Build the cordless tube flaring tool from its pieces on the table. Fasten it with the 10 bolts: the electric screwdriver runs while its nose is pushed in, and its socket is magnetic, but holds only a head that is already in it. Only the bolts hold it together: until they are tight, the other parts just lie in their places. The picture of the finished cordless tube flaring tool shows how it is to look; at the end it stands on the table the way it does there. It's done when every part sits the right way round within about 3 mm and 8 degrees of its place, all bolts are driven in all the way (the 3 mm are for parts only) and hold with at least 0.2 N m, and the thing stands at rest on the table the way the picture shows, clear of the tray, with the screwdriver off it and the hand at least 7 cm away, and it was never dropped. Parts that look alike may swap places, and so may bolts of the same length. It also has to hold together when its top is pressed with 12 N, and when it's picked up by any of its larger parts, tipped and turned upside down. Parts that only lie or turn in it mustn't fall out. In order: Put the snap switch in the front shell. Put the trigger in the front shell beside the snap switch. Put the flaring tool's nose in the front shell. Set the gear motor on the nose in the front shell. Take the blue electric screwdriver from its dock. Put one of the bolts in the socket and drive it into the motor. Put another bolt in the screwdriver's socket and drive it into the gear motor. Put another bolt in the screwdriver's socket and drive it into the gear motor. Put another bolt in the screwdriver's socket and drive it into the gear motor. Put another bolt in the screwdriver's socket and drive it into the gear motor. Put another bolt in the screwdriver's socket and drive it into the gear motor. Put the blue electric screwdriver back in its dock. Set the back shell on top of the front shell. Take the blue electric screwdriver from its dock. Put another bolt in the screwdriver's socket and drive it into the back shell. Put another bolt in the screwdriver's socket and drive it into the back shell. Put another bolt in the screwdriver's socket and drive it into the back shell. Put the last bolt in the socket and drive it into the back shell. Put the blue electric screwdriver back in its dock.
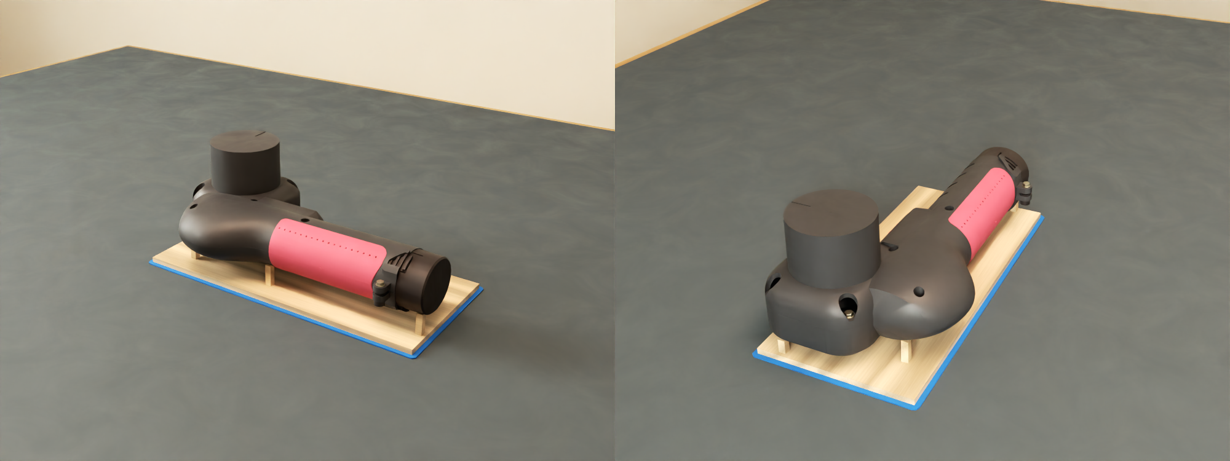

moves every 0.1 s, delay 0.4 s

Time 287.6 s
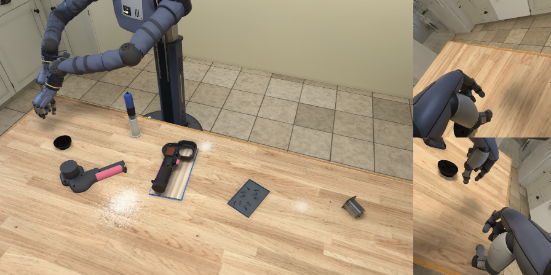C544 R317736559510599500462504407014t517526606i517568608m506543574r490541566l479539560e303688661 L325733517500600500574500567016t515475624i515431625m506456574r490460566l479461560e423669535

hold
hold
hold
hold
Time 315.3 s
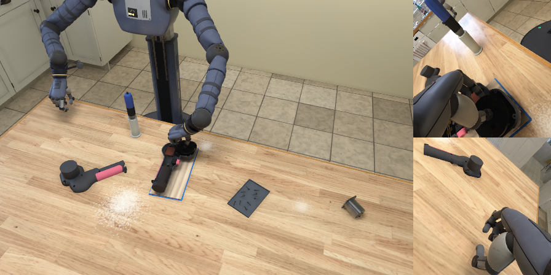C544 R342736533510599502488503401014t517526606i517568608m506543574r490541566l479539560e302688628 L473742480501600500592499461012t514473624i515437625m507455562r490457556l478458551e510672541

hold
hold
hold
hold
hold
Lt503468487
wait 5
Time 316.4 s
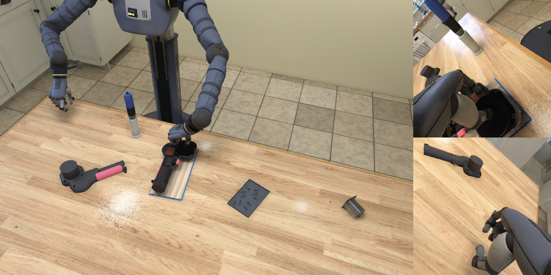C544 R342736533510599502488503401014t517526606i517568608m506543574r490541566l479539560e302688628 L473742480501600500592499461012t515473624i515437625m507455562r490457556l478458551e510672541

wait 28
L499499501500501498500
L499501501500502496500
L499503501500503496500
L499505501500502497500
L499505501500501498500
L499504501
L500503500t503469488
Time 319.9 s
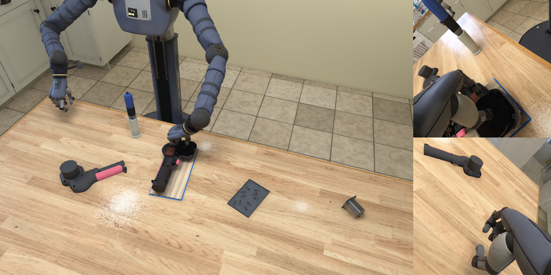C544 R342736533510599502488503401014t517526606i517568608m506543574r490541566l479539560e302688628 L472743481504600501591496460012t515473624i515437625m507455562r490457556l478458551e508672540

hold
hold
hold
hold
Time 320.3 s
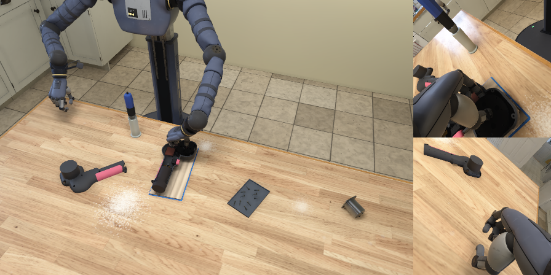C544 R342736533510599502488503401014t517526606i517568608m506543574r490541566l479539560e302688628 L472745481506600501591495458012t515472624i515437625m507455562r490457556l478458551e506672539

hold
hold
hold
R500500500
Lt501469488
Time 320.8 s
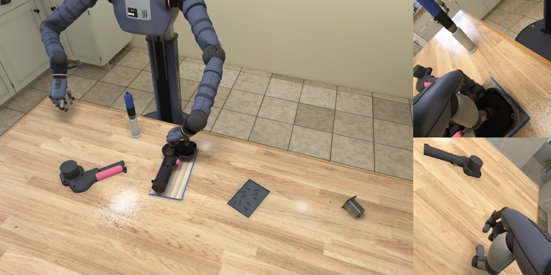C544 R342736533510599502488503401014t517526606i517568608m506543574r490541566l479539560e302688628 L472746481507600501591494458012t516472624i515436625m507455562r490457556l478458551e506672540

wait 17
Lt500469488
hold
hold
hold
hold
hold
hold
Li506531486
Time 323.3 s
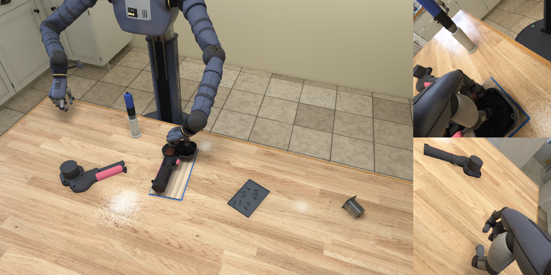C544 R342736533510599502488503401014t517526606i517568608m506543574r490541566l479539560e302688628 L472746481507600501591494458011t515472624i515436625m507455562r490457556l478458551e506672540

hold
hold
hold
hold
hold
Li506531485
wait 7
L500497499
L500496499e498495498
L500496499
L500498500
hold
Li505530486
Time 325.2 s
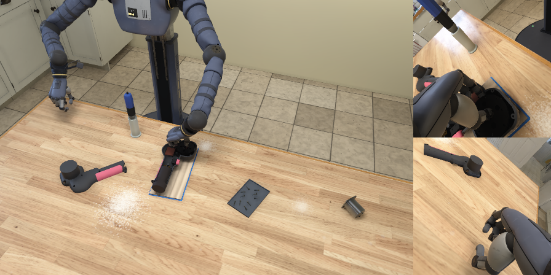C544 R342736533510599502488503401014t517526606i517568608m506543574r490541566l479539560e302688628 L472745481507600501591494458012t515472624i515437625m507455562r490457556l478458551e507672540

hold
hold
Lt503469488
Lt504469488
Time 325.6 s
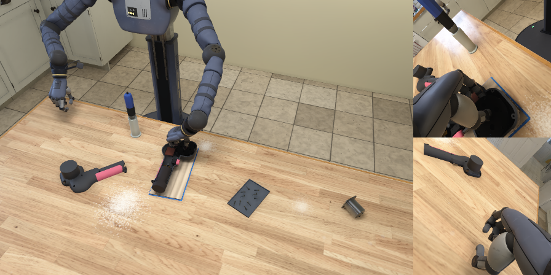C544 R342736533510599502488503401014t517526606i517568608m506543574r490541566l479539560e303688628 L472745481506600501591495458012t513473624i516437625m507455562r490457556l478458551e506671539

hold
hold
Lt505469488
hold
hold
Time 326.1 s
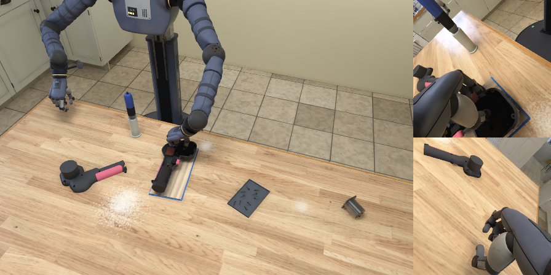C544 R342736533510599502488503401014t517526606i517568608m506543574r490541566l479539560e302688628 L472745481506600501591495458012t513473624i517437625m507455562r490457556l478458551e506671539

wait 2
Lt505468488
hold
Lt506468488
L500498500500500499500
hold
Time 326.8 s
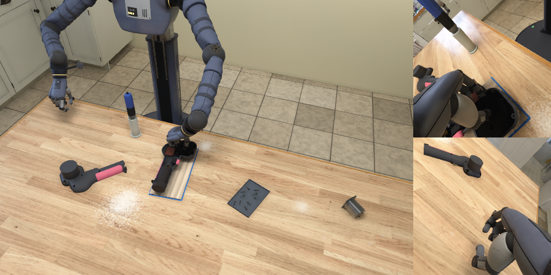C544 R342736533510599502488503401014t517526606i517568608m506543574r490541566l479539560e302688628 L472745481506600501591495458012t513473624i517437625m507455562r490457556l478458551e506671539

hold
hold
hold
hold
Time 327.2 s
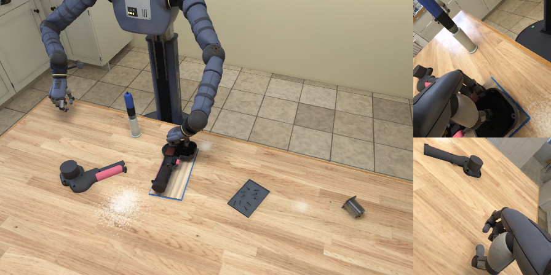C544 R342736533510599502488503401014t517526606i517568608m506543574r490541566l479539560e302688628 L472745481506600501591495458012t514473624i517437625m507455562r490457556l478458551e506671539

hold
Lt506468487
Li504529486
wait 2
Li506529487
Lt503468487
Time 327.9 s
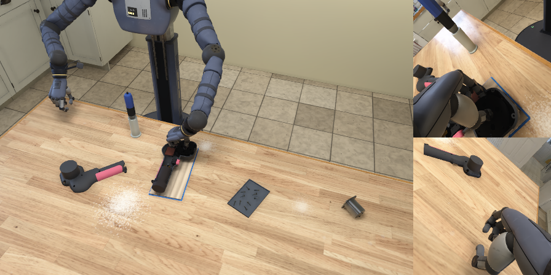C544 R342736533510599502488503401014t517526606i517568608m506543574r490541566l479539560e303688628 L472745481507600501591494458012t515473624i517437625m507455562r490457556l478458551e506671539

hold
hold
hold
hold
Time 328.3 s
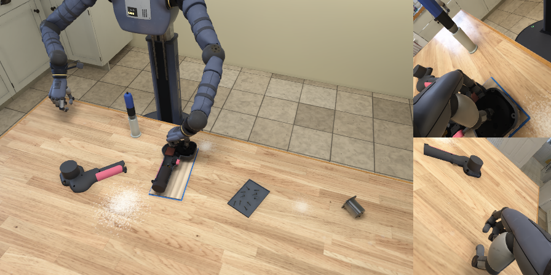C544 R342736533510599502488503401014t517526606i517568608m506543574r490541566l479539560e303688628 L472745481507600501591494458012t517473624i515437625m507455562r490457556l478458551e506671539

hold
hold
Lt502468487
hold
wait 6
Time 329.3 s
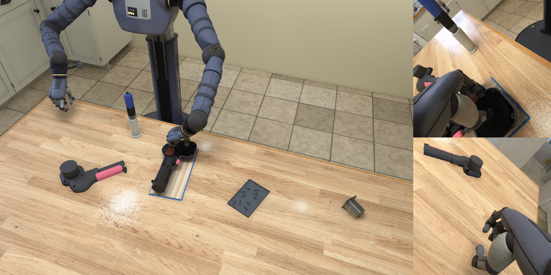C544 R342736533510599502488503401014t517526606i517568608m506543574r490541566l479539560e303688628 L472745481507600501591494458012t516473624i515437625m507455562r490457556l478458551e506671539

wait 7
Lt502468487
hold
hold
hold
hold
hold
hold
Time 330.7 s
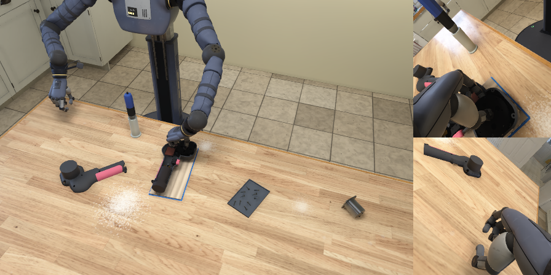C544 R342736533510599502488503401014t517526606i517568608m506543574r490541566l479539560e303688628 L472745481507600501591494458012t515473624i515437625m507455562r490457556l478458551e506671539

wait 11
Lt504468487
L499497500500502499500
L499497500500504498500
L499500500
L499503500
L500502500
hold
hold
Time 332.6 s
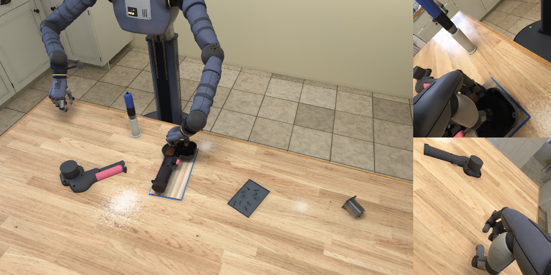C544 R342736533510599502488503401014t517526606i517568608m506543574r490541566l479539560e303688628 L472745481508600501589494455012t515473624i515437625m507455562r490457556l478458551e505671539

Lt502468488
hold
hold
hold
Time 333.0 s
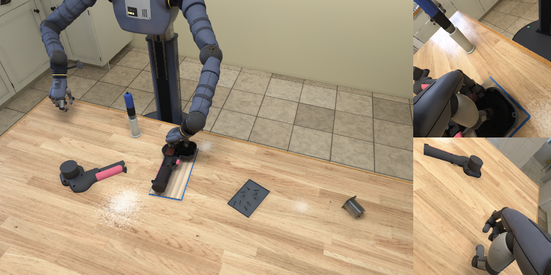C544 R342736533510599502488503401014t517526606i517568608m506543574r490541566l479539560e303688628 L472746481508600501589493455012t516473624i515437625m507455562r490457556l478458551e503671538

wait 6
Lt501468487
hold
hold
hold
hold
hold
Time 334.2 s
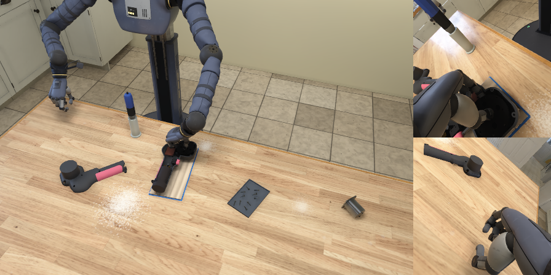C544 R342736533510599502488503401014t517526606i517568608m506543574r490541566l479539560e303688628 L472746481508600501589493455012t516473624i515437625m507455562r490457556l478458551e504671538

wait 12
Lt501469487
hold
hold
Li506530486
hold
Lt501469488
hold
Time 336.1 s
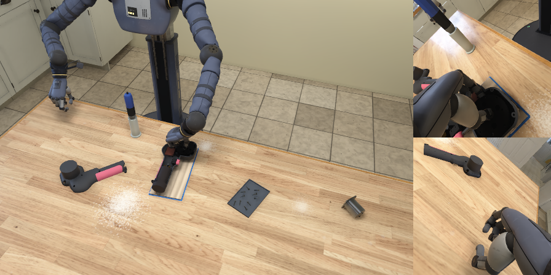C544 R342736533510599502488503401014t517526606i517568608m506543574r490541566l479539560e303688628 L472746481508600501589493455011t515472624i515437625m507455562r490457556l478458551e504671538

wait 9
L500499499500500500500
L500499499500499500500t500469488
L500500499500498500500
L500501500
L500501500
L501502500
hold
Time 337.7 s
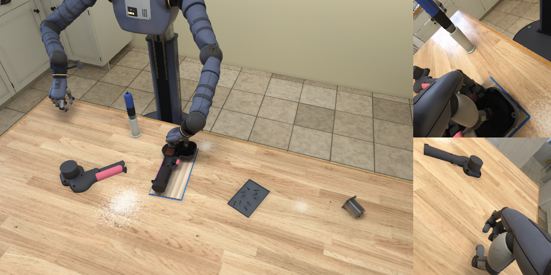C544 R342736533510599502488503401014t517526606i517568608m506543574r490541566l479539560e303688628 L472746481508600501590493457011t515472624i515436625m507455562r490457556l478458551e504671539

hold
hold
hold
L500502499
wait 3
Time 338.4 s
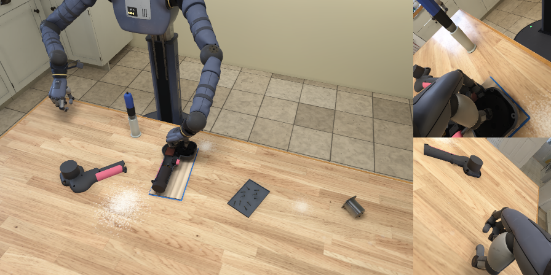C544 R342736533510599502488503401014t517526606i517568608m506543574r490541566l479539560e303688628 L472746481508600501590494457011t515472624i515437625m507455562r490457556l478458551e504672539

Lt500471489i505529487
L501504499t500485496i503515495
Lt500501500i499500500
Lt499502500i499498500
L501504500t499502500i499497500
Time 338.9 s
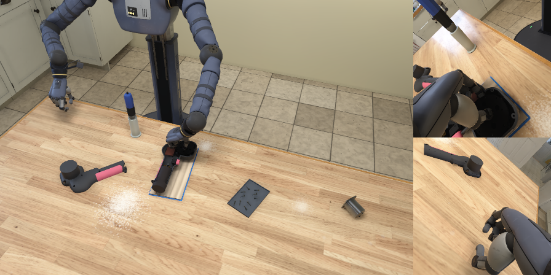C544 R342736533510599502488503401014t517526606i517568608m506543574r490541566l479539560e302688628 L472746481508600501590494457011t515472624i515437625m507455562r490457556l478458551e503672539

Lt498502499i500497500
hold
Lt498502500i500498501m500500501r500500501
Ll500500501
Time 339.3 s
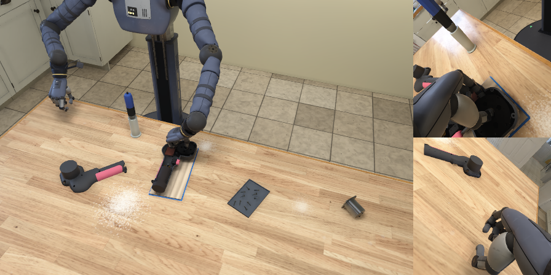C544 R342735534510599502488503401014t517526606i517568608m506543574r490541566l479539560e303688628 L472746481508600501590494457016t517476625i516435625m507455562r490457556l478458551e503672538

Lt498500500i499498500m500501512r501503510l500503509
Lt499495499i500503499m500501510r501502508l500503508
Lt499493499i500504499m500501504r500501503l500501503
Li500505499m500500497r500500497l501499498
L500502500t499494499i501507499r500500497
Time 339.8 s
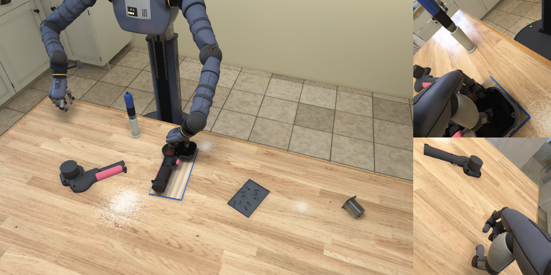C544 R342736533510599502488503401014t517526606i517568608m506543574r490541566l479539560e303688628 L472746481508600501590494457015t517475624i516434625m507456565r490458558l479459553e503672538

L500497500t499496499i501504499m500500497r500500497l500499498
L500492500t498498500i500503500m500500497r500499498l500500498
L500489500t499500500i500501500m500499498l500500499
L500489500i499497501m500500501r500499501
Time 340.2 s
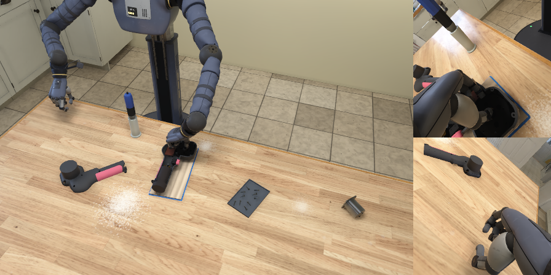C544 R342736533510599502488503401014t517526606i517568608m506543574r490541566l479539560e303688628 L472746481508600501590493457011t517472624i515435624m507457569r490460561l479460556e503672538

L500493501t499505501i499494501m499500505r500501504l500501503
L500500500m499500504
Li500497500r500500502
Lt500501500m500500502r500500502l500500502
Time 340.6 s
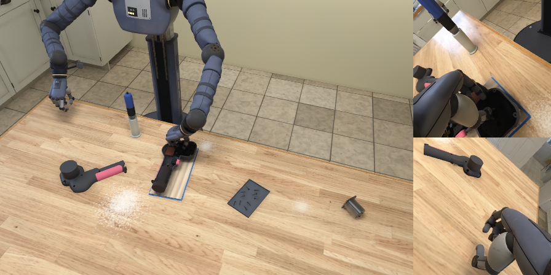C544 R342736533510599502488503401014t517526606i517568608m506543574r490541566l479539560e302688628 L472742480508600501590493457010t516471623i516437625m507456567r490459559l479460554e506670539

Lm500500502r500500502
Lm500500502l500500502
Lm500500502r500500502l500500502
Lm500500502
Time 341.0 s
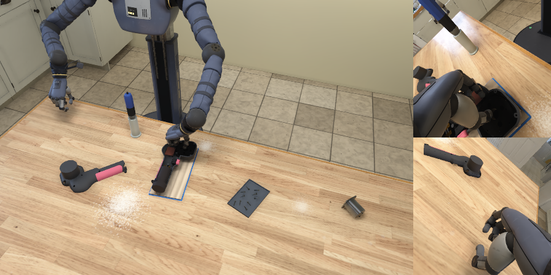C544 R342736533510599502488503401014t517526606i517568608m506543574r490541566l479539560e302688628 L472742480508600501590493457016t515475624i515432625m506456571r490459563l479461557e506670539

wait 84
L500499500
L500495500
L500490500t500506500i500494500
L502487499500498501500
L504490499499496502500
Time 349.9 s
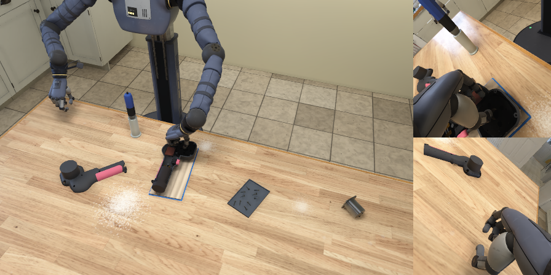C544 R342736533510599502488503401014t517526606i517568608m506543574r490541566l479539560e303688628 L472742480508600501590493457016t515475624i515431625m506457574r490460566l479461560e506670539

L509500498499493504500
L513510497499490505500t500501500
L512510498499491505500
L509506499499494503500
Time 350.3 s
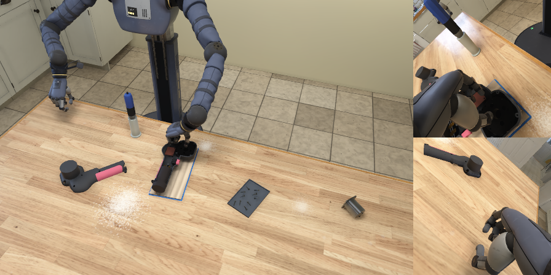C544 R342736533510599502488503401014t517526606i517568608m506543574r490541566l479539560e303688628 L473738480507600501591494460024t515480624i515426625m506456574r490460566l479461560e509669540

L504503500
hold
hold
hold
